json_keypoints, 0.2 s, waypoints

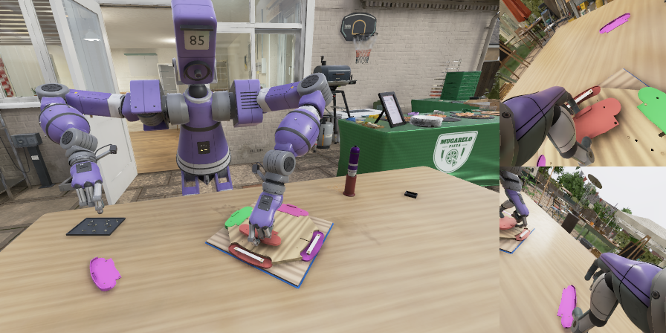R 428 -297 144, 24 8 -97, 91 33 26, 37, tips 15 11 114, 15 83 114, 6 43 75, -10 40 66. L 516 137 33, -14 14 -98, -67 71 20, 29, tips 16 -16 111, 16 -77 111, 6 -45 63, -10 -43 56. Base. Camera 1045 -15 464, -91 20 -36, 23 97 -3
{"right": {"points": [398.7, -307.2, 259.5, 402.0, -306.5, 136.2, 454.0, -287.7, 151.0], "thumb": [14.9, 10.9, 113.6], "index": [15.2, 82.9, 114.3], "middle": [6.5, 43.4, 74.6], "ring": [-10.2, 40.2, 66.3]}, "left": {"points": [532.5, 120.3, 150.9, 498.9, 154.8, 38.3, 532.2, 119.7, 28.4], "thumb": [15.7, -16.5, 110.7], "index": [15.7, -76.7, 111.1], "middle": [6.4, -44.8, 62.6], "ring": [-10.1, -43.2, 55.6]}, "base": [0.0, 0.0, 0.000]}

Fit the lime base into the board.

{"right": {"points": [398.6, -307.2, 259.5, 402.3, -306.4, 136.3, 453.8, -287.8, 151.0], "index": [15.1, 82.3, 114.7], "middle": [6.5, 43.4, 74.7], "ring": [-9.4, 40.2, 66.1]}, "left": {"points": [533.6, 119.4, 150.9, 505.1, 148.6, 36.7, 528.2, 124.2, 29.9], "thumb": [16.5, -29.2, 107.5], "index": [17.6, -65.6, 108.0], "middle": [6.4, -44.8, 63.0], "ring": [-10.1, -42.4, 56.2]}, "base": [0.0, 0.2, 0.000]}
